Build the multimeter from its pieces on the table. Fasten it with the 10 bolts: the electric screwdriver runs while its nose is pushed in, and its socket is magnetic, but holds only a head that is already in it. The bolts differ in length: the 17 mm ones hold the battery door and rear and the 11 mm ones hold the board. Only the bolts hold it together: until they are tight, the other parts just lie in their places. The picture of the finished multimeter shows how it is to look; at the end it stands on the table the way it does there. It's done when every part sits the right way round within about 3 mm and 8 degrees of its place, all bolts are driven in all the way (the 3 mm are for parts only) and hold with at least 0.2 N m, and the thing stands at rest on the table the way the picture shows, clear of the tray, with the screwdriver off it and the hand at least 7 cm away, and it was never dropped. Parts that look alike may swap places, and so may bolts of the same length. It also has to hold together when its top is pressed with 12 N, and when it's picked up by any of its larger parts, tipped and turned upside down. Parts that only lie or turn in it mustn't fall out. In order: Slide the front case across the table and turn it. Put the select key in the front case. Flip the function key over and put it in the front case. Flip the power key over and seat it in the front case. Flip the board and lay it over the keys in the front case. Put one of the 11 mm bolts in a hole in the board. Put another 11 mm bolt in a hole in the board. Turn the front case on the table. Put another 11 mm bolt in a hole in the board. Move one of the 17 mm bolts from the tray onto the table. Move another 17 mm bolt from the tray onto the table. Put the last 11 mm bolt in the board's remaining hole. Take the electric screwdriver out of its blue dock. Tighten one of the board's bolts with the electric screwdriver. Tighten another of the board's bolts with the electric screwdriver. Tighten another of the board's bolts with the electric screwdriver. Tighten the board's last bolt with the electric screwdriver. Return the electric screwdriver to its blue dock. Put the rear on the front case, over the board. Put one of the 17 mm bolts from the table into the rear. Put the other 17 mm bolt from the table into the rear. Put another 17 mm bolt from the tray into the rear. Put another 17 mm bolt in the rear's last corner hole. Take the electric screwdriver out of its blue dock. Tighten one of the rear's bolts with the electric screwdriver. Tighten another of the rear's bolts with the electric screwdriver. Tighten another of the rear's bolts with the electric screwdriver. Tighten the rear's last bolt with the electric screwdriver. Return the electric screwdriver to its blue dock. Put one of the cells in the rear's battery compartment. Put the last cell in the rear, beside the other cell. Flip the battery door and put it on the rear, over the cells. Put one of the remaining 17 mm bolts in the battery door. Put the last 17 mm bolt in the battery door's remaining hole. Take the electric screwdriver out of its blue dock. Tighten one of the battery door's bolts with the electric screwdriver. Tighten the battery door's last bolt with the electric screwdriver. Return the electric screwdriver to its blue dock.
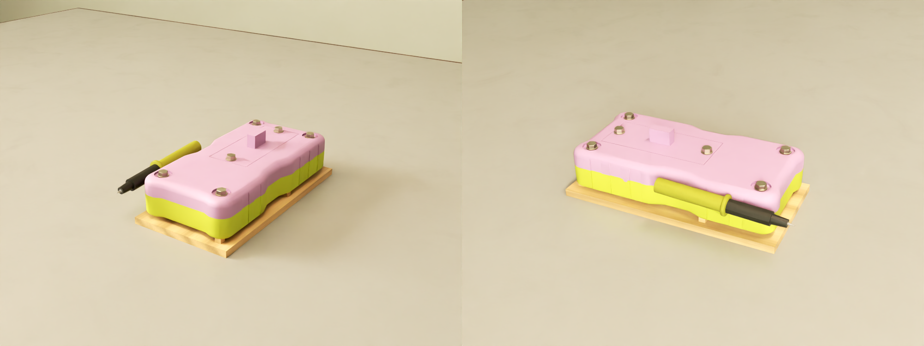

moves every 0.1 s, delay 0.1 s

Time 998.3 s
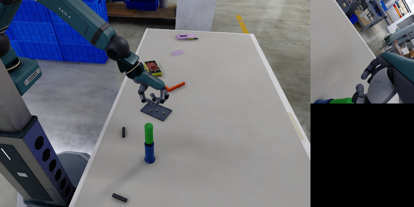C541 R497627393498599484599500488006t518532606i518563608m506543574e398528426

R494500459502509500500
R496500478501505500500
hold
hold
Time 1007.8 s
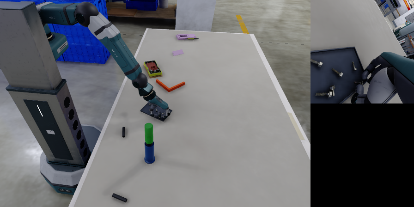C541 R505696446490598482599507485008t518530606i518563608m506543574e428575480

hold
R500500500
R500503500
R500505500
R500504500
hold
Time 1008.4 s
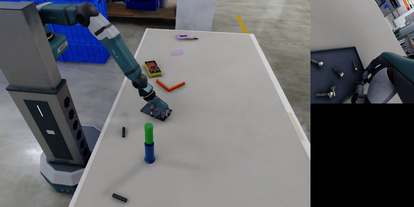C541 R505697446491598482599507485008t518530606i518563608m506543574e429575480

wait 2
Ri499501501
hold
Rt500505500i500496500
hold
Ri501495500
Rt500502500i501495500
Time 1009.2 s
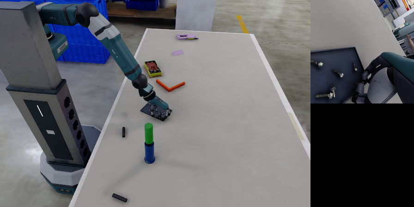C541 R505697446491598482599506485004t518534606i518561608m506543574e429576480

Ri501495500
Rt500498500i501495500
Rt500496500i500495500
Rt500498500i499500500
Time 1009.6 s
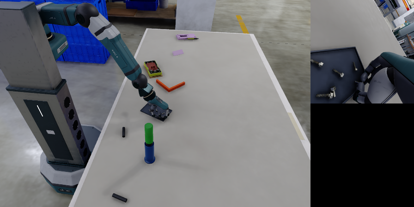C541 R505697447491598482599506485000t518536606i519555608m506543574e429576480

Rt500502499i500499499m500500499
Rt500504498i500498498m500500497
Rt501505498i501496498
Rm500500497
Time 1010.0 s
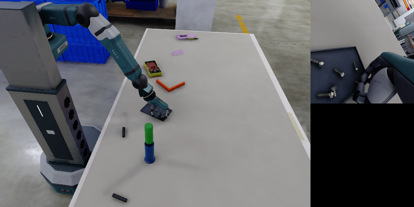C541 R505697447491598482599507485000t518535605i519554607m506543573e429576480

Rt501505499i501495498m500500497
Rm500500497
Rm500500497
Rt500505498m500500497
